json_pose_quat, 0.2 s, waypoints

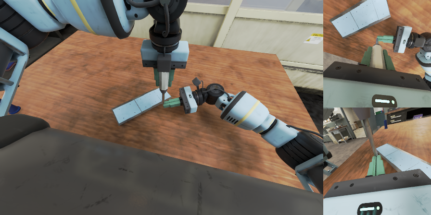R 455 56 849, -36 92 -16, 93 37 0, 0. L 452 66 987, 0 1 -100, 17 -99 -1, 29. Base. Camera 198 15 1245, 51 12 -85, 22 -97 0
{"right": {"position": [0.455, 0.056, 0.849], "rotation": [0.537, -0.428, -0.629, -0.365], "gripper": 0.000}, "left": {"position": [0.452, 0.066, 0.987], "rotation": [0.004, -0.996, -0.085, 0.001], "gripper": 0.029}, "base": [0.000, 0.000, 0.000]}

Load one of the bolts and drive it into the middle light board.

{"right": {"position": [0.455, 0.057, 0.851], "rotation": [0.544, -0.424, -0.623, -0.368]}, "left": {"position": [0.451, 0.065, 0.984], "rotation": [-0.001, -0.996, -0.084, 0.001], "gripper": 0.014}}
